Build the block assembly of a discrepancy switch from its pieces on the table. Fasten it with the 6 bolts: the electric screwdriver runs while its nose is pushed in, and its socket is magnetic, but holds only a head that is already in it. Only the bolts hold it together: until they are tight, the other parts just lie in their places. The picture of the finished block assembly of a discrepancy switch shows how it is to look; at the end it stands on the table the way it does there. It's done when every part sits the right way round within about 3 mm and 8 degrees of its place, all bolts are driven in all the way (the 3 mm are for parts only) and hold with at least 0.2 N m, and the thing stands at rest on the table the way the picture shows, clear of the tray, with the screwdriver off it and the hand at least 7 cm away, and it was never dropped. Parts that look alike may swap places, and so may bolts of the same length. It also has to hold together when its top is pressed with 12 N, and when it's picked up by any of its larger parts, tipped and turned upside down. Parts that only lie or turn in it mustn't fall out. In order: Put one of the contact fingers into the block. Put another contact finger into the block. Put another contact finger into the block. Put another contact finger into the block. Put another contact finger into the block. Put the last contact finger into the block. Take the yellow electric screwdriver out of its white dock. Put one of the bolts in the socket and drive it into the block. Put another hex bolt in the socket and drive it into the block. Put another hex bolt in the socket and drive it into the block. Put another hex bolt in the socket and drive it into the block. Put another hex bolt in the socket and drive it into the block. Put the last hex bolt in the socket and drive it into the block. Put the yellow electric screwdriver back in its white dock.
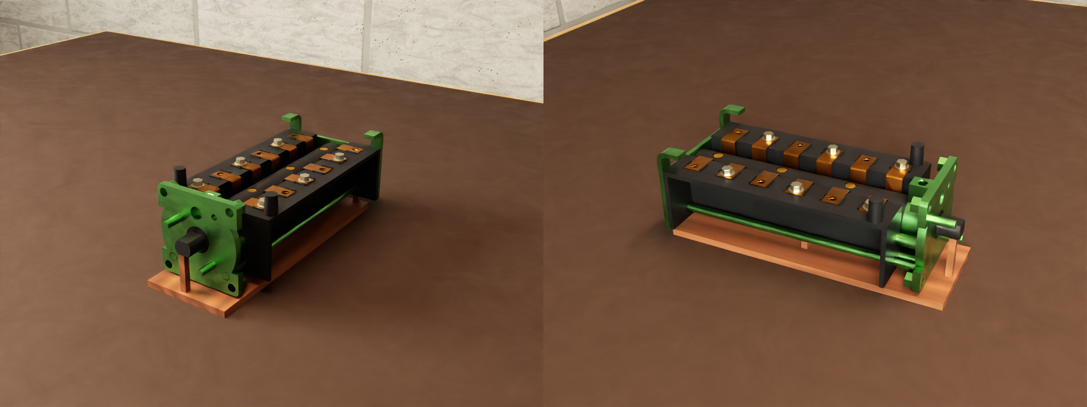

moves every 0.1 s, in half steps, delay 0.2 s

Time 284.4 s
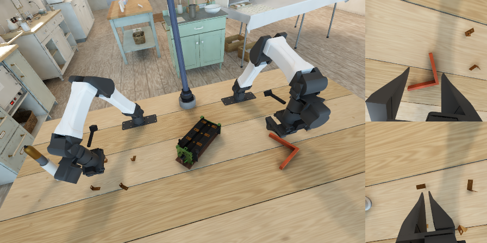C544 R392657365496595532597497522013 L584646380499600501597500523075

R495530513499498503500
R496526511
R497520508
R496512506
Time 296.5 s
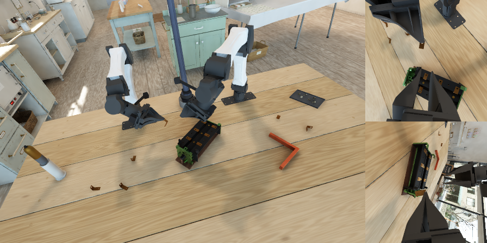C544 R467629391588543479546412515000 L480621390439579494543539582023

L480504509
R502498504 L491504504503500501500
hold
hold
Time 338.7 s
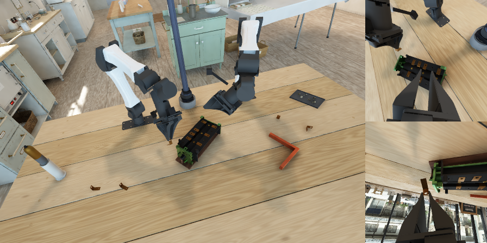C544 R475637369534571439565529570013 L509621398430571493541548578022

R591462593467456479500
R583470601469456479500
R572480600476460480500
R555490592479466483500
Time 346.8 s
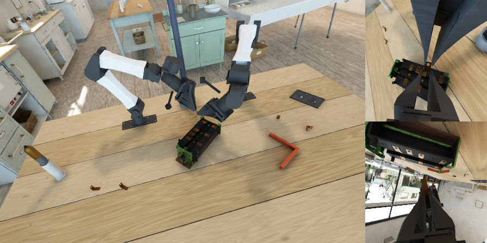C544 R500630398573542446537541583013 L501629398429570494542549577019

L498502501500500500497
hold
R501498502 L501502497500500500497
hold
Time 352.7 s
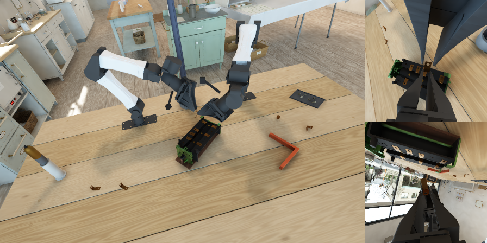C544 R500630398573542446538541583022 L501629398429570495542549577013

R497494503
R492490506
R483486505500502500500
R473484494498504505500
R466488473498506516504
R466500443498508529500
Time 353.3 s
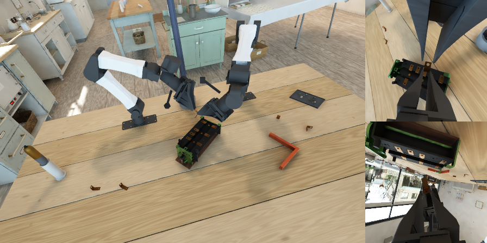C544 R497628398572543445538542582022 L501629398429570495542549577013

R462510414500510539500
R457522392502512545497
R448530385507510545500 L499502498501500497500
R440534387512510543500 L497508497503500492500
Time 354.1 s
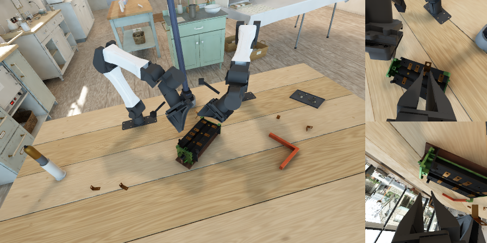C544 R480635367539573444525550583023 L501632397435576497546542578013

R410532413527510523500 L509534490511506441500
R401532419530508518500 L513532494511510441500
R396530426530508513500 L514532498508510448500
R389528431532510508500 L515530500505508461500
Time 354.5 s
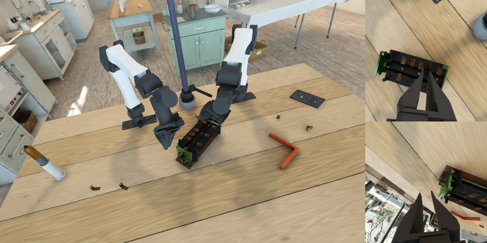C544 R465640352525586455524540588023 L502637395462593504558520579013

R385528437532510503500 L511528500504506474500
R383528446532510499500 L506522498
R381530456531510495500 L499516498
R379528468528512490500 L497508499499502498500
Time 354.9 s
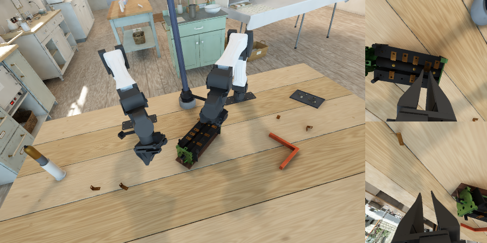C544 R449645342520593468527527593023 L504641395479598508563507577013

R379530477527512486500
R381532482523514483500 L500504500
R394534487521512482500
R422536492514510487500
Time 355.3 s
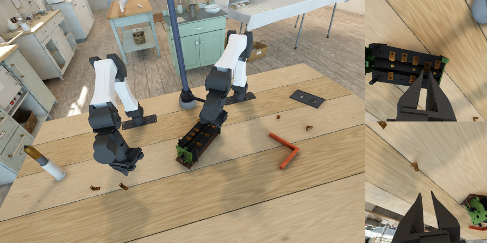C544 R426650336524595483536508593023 L504642395480598508564507577013

R450534496509506490500
R473526499506504493500
R490516498503502497500
R499510498
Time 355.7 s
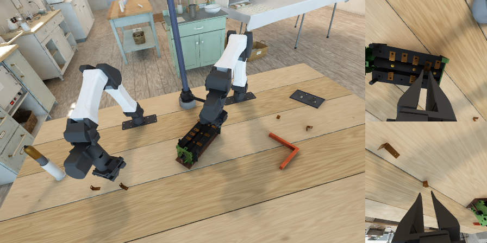C544 R415656335530595488540499592023 L504642395480598508564507577013

hold
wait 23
L500506500
L501510502
L499516503
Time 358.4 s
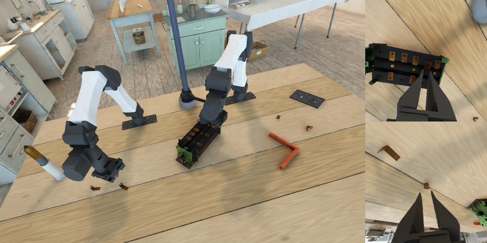C544 R415656335530595488540499591023 L504642394480598508564507577013

L500522504501500502500
L497526503
L496528506
L499524503500500500500
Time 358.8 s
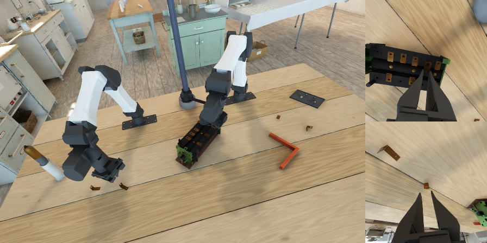C544 R415656335530595488540499591023 L503646395480598508564507577013

L498524501
L498520501
L498516501
L500512500
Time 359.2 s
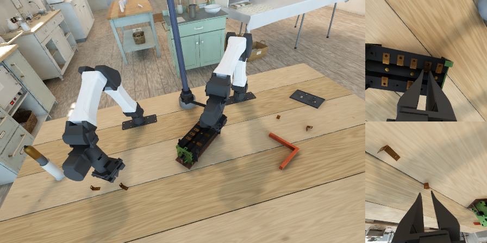C544 R415656335530595488540499591023 L503649395480598507564507577013

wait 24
L499506503
L499508503
L501506502
L502502499502500499509
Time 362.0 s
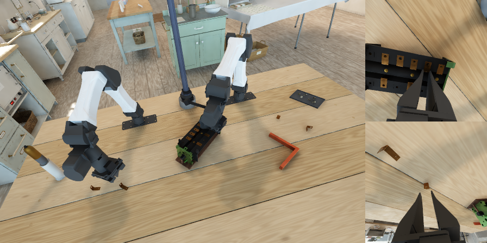C544 R415656335530595488540499591023 L503650395480598507564508577013

hold
L501502502502500499500
hold
hold
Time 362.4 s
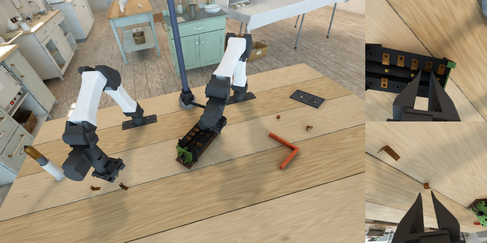C544 R415656335530595488540499591023 L503650394480598507563508577022

hold
L501502502
L501498502500500500500
L502490499498500501500
L504484498
L502478499496500502500
L505466496
L508456494
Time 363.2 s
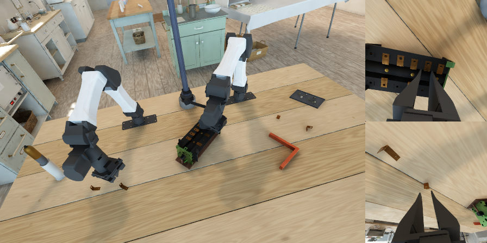C544 R415656335530595488540499591023 L504649394480598507563508577022

L508456492
L507464495
hold
hold
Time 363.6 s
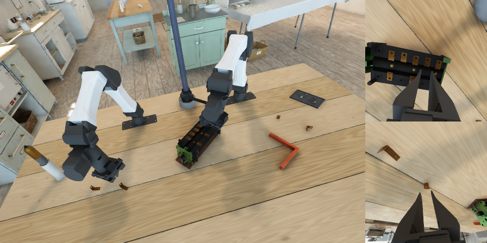C544 R415656335530595488540499591023 L505643394479598506563509577022

L501492497
hold
hold
hold
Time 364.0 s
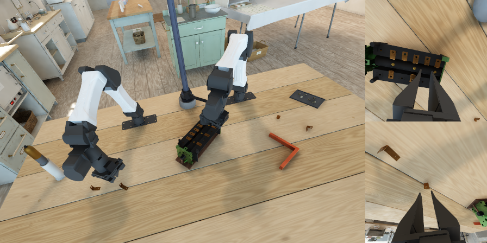C544 R415656335530595488540499591023 L505642394479598506563509577022

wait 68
R500506500
R502510499
R511520500
R514530498
R518536496
R517536495503498501500
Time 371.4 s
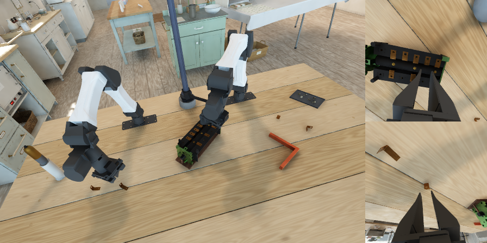C544 R416658335530595488540499591023 L505642394479598506563509577022

R514532496
R510528498
R507520501
R504514500
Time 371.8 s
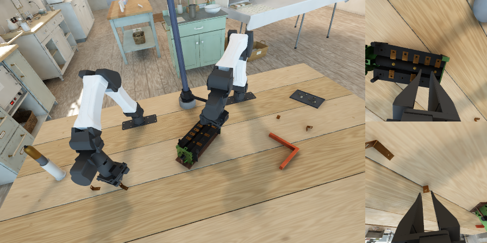C544 R418663334530595489540498592023 L505642394479598506563509577022

hold
R501508502
hold
hold
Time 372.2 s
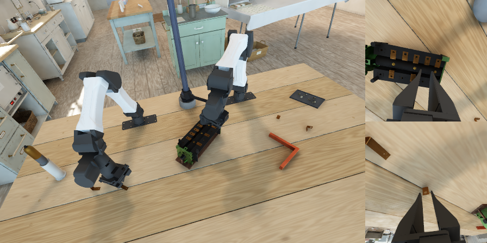C544 R419665334530595489540498592023 L505642394479598506563509577022

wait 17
R500502500500500500500
R499500498500500500497
R502500499
R502500499500500500497
hold
R502500499500500500497
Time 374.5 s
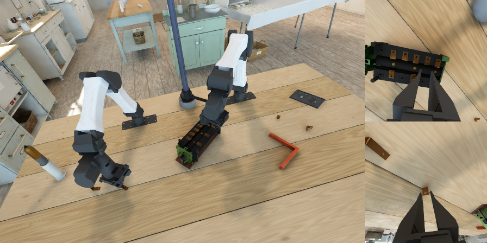C544 R419665334530595489540498592017 L505642394479598506563509577022

hold
R499500498500500500497
hold
R502500499500500500497
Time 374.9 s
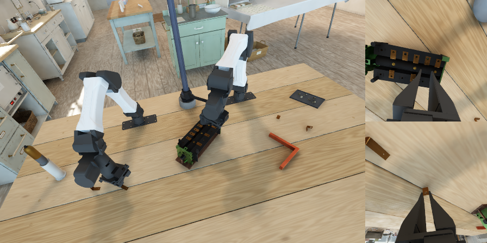C544 R419665334530595489540498592013 L505642394479598506563509577022

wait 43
R499498498
R499494498 L501496502497504499500
R503486497 L499498507495510498500
R506474498499500498500 L497500512487518495500
R512460502498504496500 L494500520480530494500
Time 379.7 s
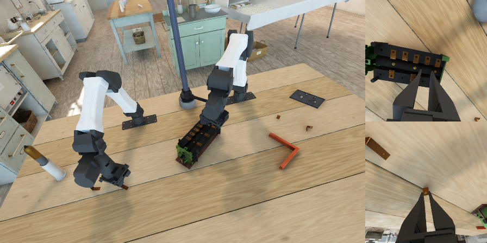C544 R419664334530595489540498592013 L505642394480598506565509576022

R527444508501508493500 L490498526472540490500
R548432516503516488500 L492496527468546488500
R575428526507522482500 L494494527463550486500
R591430539512528477500 L495492524463552486500
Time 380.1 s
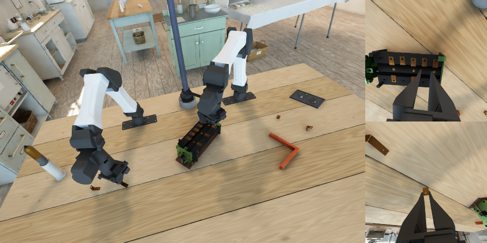C544 R421658335532594489542496590013 L504642397484599497577514562022

R601434547519532474500 L494490522461554486500
R603438556524534474500 L496486521461554484500
R603440562528534475500 L495484519461552484500
R603444566531532476500 L497480519460550483500
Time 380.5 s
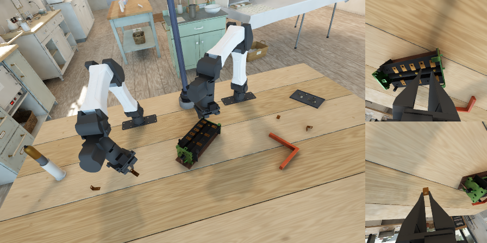C544 R436647341542590490555483581013 L503641401489597480593517533022

R603448571535532476500 L496478517460550483500
R603452577541532478500 L496474517460550483500
R600456583548532481500 L496472515460550483500
R597458587552530484500 L496468515459548481500
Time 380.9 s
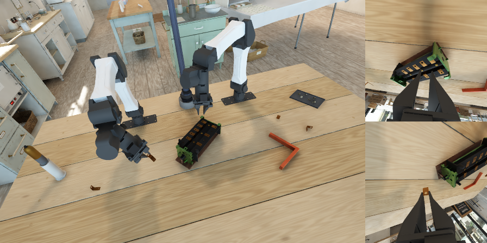C544 R456638354555583499567457561013 L502637405490590459599510496022

R592460586557530486500 L496466517456546480500
R589466584559530490500 L498460516456546480500
R584472577561528495500 L499458518454544481500
R579480572563526499500 L500456515454542481500
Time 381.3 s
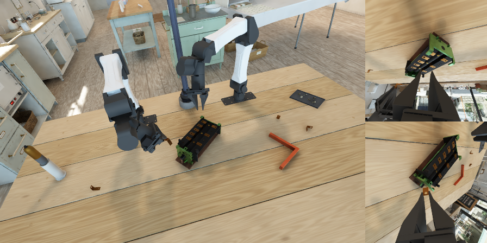C544 R472631367563576514570436531013 L501631407486579441595494469022

R575484568563524503500 L499458513456538480500
R572492565564522507500 L501464506462532482500
R568496560563520510500 L498476496470524487500
R564500557562520512500 L500488489479514492500
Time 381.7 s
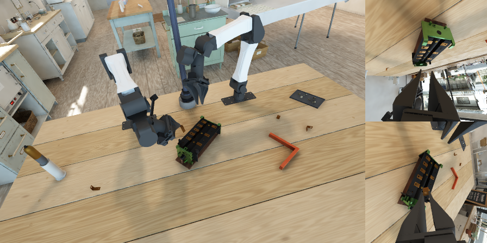C544 R485628379566568531573431496013 L501624410479564426584473452022

R559504555563520514500 L499498487
R555506550560516517500 L500502491
R545508544551514517500
R537510534541510515500
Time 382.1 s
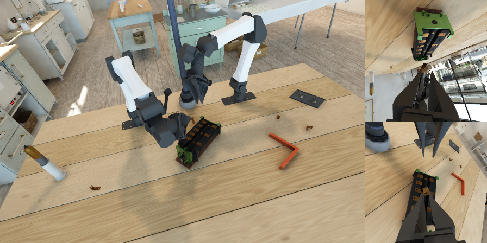C544 R495628388566560546575445465013 L501623408477559422580466450022

R523508523529506511500
R514508511
R507504506508502503500
R503502503
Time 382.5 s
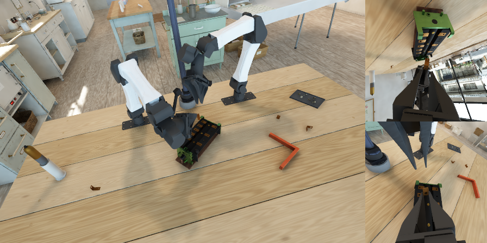C544 R500629392564555554577458452013 L501623408477558422580466450022

hold
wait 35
L501502497
L501506493
L498512486
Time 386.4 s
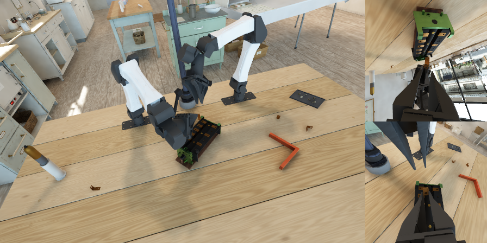C544 R500630392564555554577459451013 L501623408477558422580466450022

L497518477
L495524469
L496528465
L496526467
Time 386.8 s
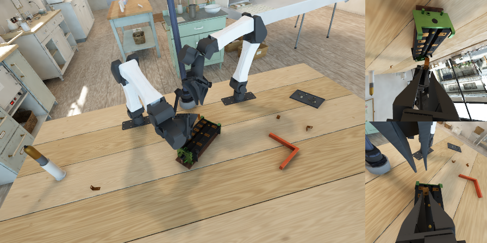C544 R500630392564555554577459451013 L501625405476558422580466450022

L495522469
L496518476
L496516480
L497512488
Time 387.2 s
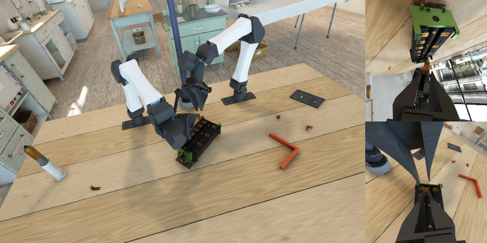C544 R500630392564555554577459451013 L500629400476558422580466450022

L499510492
hold
hold
hold
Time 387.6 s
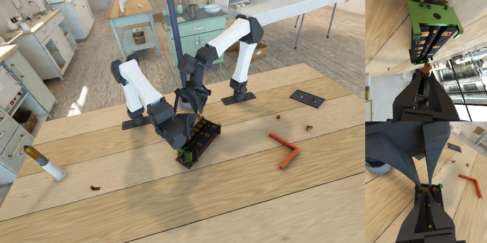C544 R500630392564555554577459451013 L500630397476558422580466450022

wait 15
L500504500499502498500
hold
hold
hold
hold
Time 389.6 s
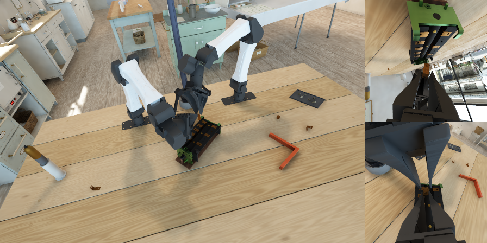C544 R500630392564555554577459451013 L499630398476558422579465450022

L500502500500500500500
L500500500
L500498500501500502497
hold
L499498503500500500497
L498496501500500500497
L502496499500498500497
L498496501499500503497
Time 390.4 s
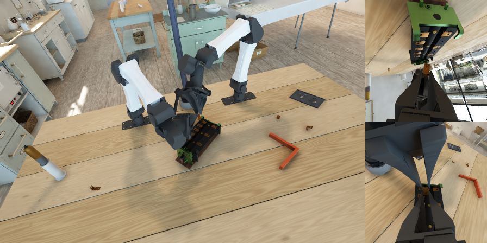C544 R500630392564555554577459451013 L499630398476558422579465450016

L499498498498500501497
L500498500500500500497
hold
L498498501
hold
hold
hold
hold
L500498500498500501497
hold
L499498498
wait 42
R500500500502500499509
R499498498500500500500
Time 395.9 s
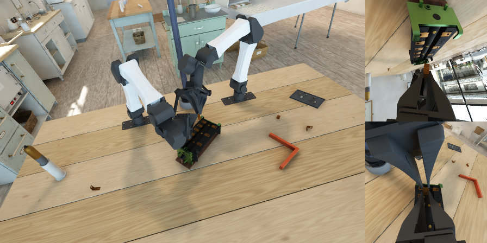C544 R500630392564555554577459451013 L499630398476558422579465450013

hold
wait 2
R501498497
R497496493
R490492487
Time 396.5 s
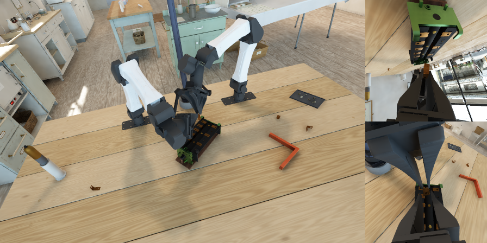C544 R500630392564555554577459451022 L499630398476558422579465450013

R479490476495500498500
R466488467489498496500 L500498500500498500500
R454496455479494492500 L501502497503496503500
R444508446467488488500 L502506495507490506500
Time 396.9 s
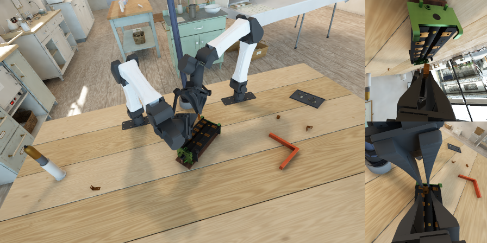C544 R498628390564555553577457452022 L499630398476558422579465450013

R435522437454484485500 L499510494514480511500
R428530431446478482500 L503514492520468515500
R422536427444476483500 L505516491526458519500
R417540425443474485500 L508518492527450523500
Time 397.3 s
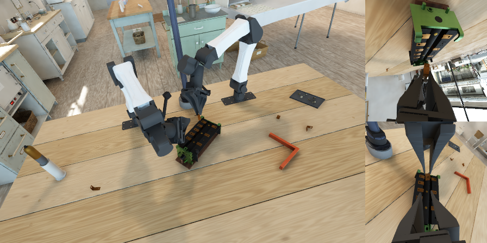C544 R488629381565561546576443468022 L500632397480561424584471454013

R413540425442472488500 L509518492527446523500
R409540426443470490500 L509516492527444523500
R403538427444468492500 L511514491527442521500
R398538427446466495500 L511512491524442520500
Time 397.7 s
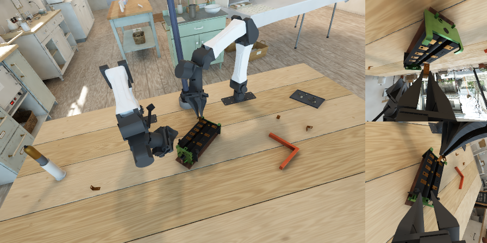C544 R476635370565568535573432497022 L501634396490570429595487473013

R393538429447464499500 L513512490521440517500
R388534433448464501500 L515510489520440515500
R386532438451464502500 L516510487518438516500
R384530439453464503500 L516508487517438514500
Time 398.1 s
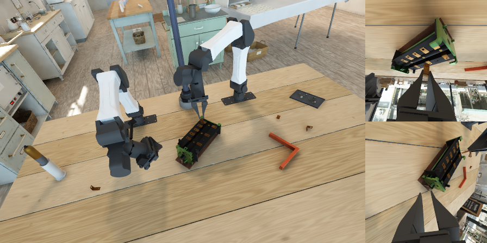C544 R457642356561576523567436538022 L503637395505581441599501511013

R383528442455462507500 L519508488515436513500
R382524445458460508500 L519506488513436510500
R382520449459460511500 L520508487510436509500
R377516453461458510500 L518510486509440507500
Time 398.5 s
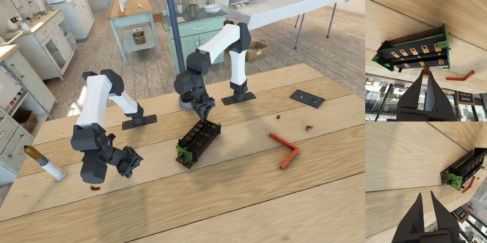C544 R437647346555583513556452568022 L506639393518587454589506546013

R375514458464458513500 L517516488508450503500
R374510461467456514500 L514522492505462502500
R376510467468454516500 L508524494503476501500
R375512474470454515500 L505518496
